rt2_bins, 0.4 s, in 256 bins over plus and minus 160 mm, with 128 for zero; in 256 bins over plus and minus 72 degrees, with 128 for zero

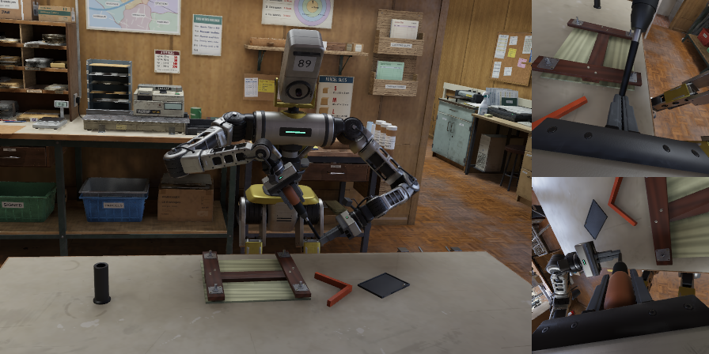R 363 -34 992, 1 58 -82, 1 -82 -58, 34. L 367 70 861, -3 -82 -58, -100 4 0, 1. Base. Camera 1874 -374 1515, -95 15 -28, 14 99 6

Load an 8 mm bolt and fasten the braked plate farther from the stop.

0 128 128 128 128 128 128 198 128 127 127 127 128 128 220 128 128 128
